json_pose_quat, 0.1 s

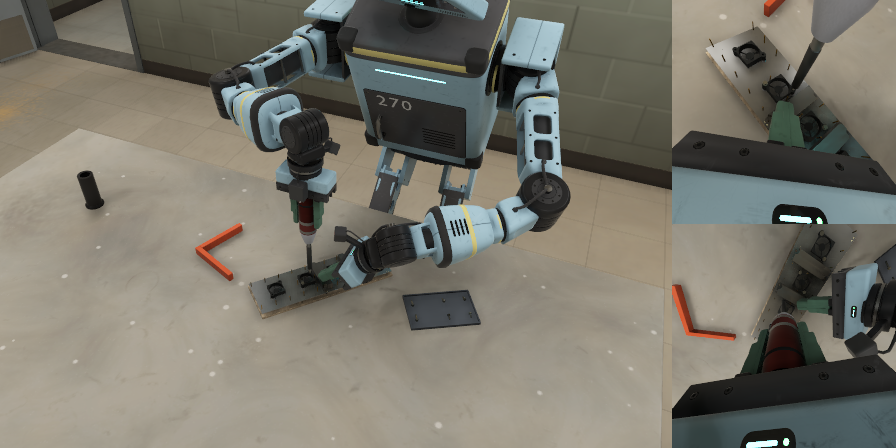R 550 -78 181, 0 0 -100, -1 100 0, 36. L 559 -35 43, 1 -74 -67, -100 -1 0, 0. Base. Camera 1352 357 921, -70 -32 -64, -42 91 0
{"right": {"position": [0.550, -0.078, 0.181], "rotation": [0.002, -0.007, 1.000, -0.002], "gripper": 0.036}, "left": {"position": [0.559, -0.035, 0.043], "rotation": [0.285, 0.650, -0.642, 0.289], "gripper": 0.000}, "base": [0.000, 0.000, 0.000]}

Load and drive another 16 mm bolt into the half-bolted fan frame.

{"right": {"position": [0.550, -0.078, 0.177], "gripper": 0.027}, "left": {"position": [0.559, -0.035, 0.039], "rotation": [0.284, 0.652, -0.643, 0.285]}}
